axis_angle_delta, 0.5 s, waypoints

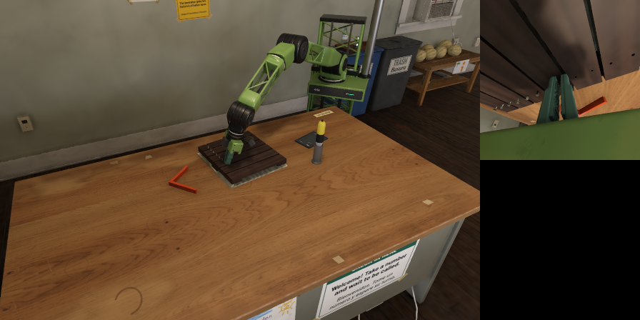R 1155 -265 41, 14 -23 -96, 76 64 -4, 6. Base. Camera 2251 254 876, -77 -32 -56, -38 93 -1

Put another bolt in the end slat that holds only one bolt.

position: 0.0 0.0 0.0; gripper: 2.2
base: 0.0 0.0 0.0
